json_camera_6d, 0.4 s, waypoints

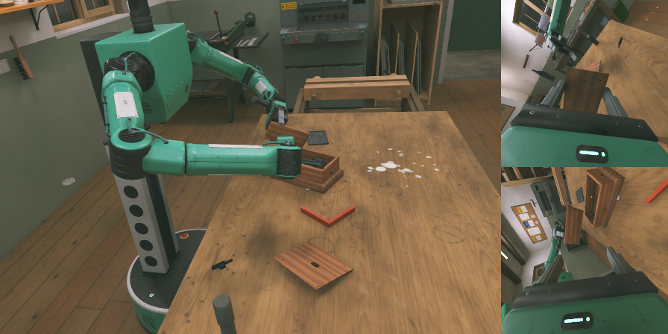R 102 -40 1161, 5 -13 99, 3 99 12, 86. L 96 -130 1393, 0 65 -76, -32 72 62, 74. Base. Camera 801, -10 -87 -48
{"right": {"position": [0.102, -0.040, 1.161], "rotation": [0.998, -0.024, -0.051, 0.030, 0.992, 0.124], "gripper": 0.086}, "left": {"position": [0.096, -0.130, 1.393], "rotation": [-0.946, -0.246, -0.209, -0.323, 0.716, 0.619], "gripper": 0.074}, "base": [0.000, 0.000, 0.000]}

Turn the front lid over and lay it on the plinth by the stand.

{"right": {"position": [0.128, -0.085, 1.241], "rotation": [0.997, 0.075, -0.014, -0.066, 0.945, 0.320], "gripper": 0.089}, "left": {"position": [0.093, -0.122, 1.327], "rotation": [-0.995, -0.104, -0.006, -0.099, 0.920, 0.379], "gripper": 0.064}, "base": [0.000, 0.001, 0.000]}
